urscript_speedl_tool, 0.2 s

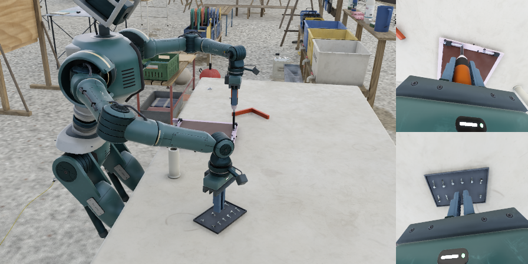R 68 697 1007, 0 100 0, -56 0 -83, 8. L 162 577 1621, 0 100 0, -17 0 -98, 30. Base. Camera 738, 0 41 91, 100 -1 0

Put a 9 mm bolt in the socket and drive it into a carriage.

speedl(in_tool([0.000, 0.000, 0.000, 0.00, 0.00, 0.00]), a=5) # right
rq_move(234) # right
speedl(in_tool([-0.002, -0.004, 0.003, 0.00, 0.00, 0.00]), a=5) # left
rq_move(255) # left
set_base([0.000, 0.000, 0.00])
